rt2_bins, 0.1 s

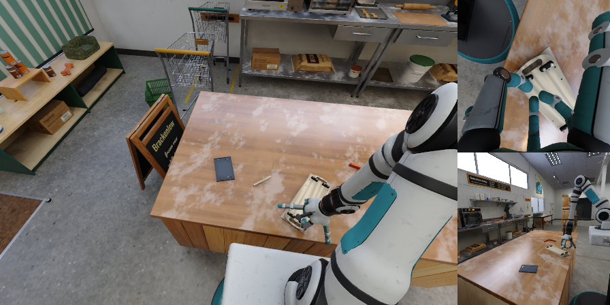R 368 -73 76, 12 18 -98, 88 -47 2, 17, tips 0 -16 132, 113 -37 129, 10 13 132, -9 13 132, -113 -36 129. Base. Camera 16 198 900, 61 9 -78, 15 -99 0

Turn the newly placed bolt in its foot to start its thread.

0 128 129 128 122 126 162 228 128 128 128 128 128 128 128 128 128 128 128 128 128 128 128 128 128 128
